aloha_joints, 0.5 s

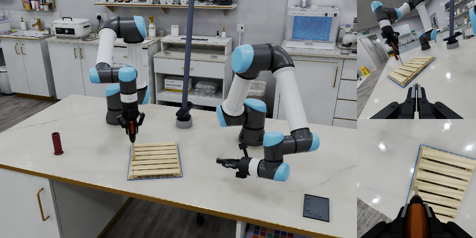R joints 23 8 106 115 90 -15, 487 -90 183, 1 2 -100, -62 78 0, 30. L joints -32 32 105 60 51 -11, 495 351 98, -30 -94 -17, -88 34 -33, 2. Camera 1807 642 905, -85 -32 -41, -34 94 -2
[-0.553, 0.555, 1.840, 1.050, 0.881, -0.193, 0.02, 0.403, 0.147, 1.851, 2.013, 1.563, -0.266, 0.35]

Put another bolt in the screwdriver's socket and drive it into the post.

[-0.479, 0.565, 1.918, 0.996, 0.743, 0.061, 0.00, 0.402, 0.151, 1.861, 2.028, 1.561, -0.267, 0.25]
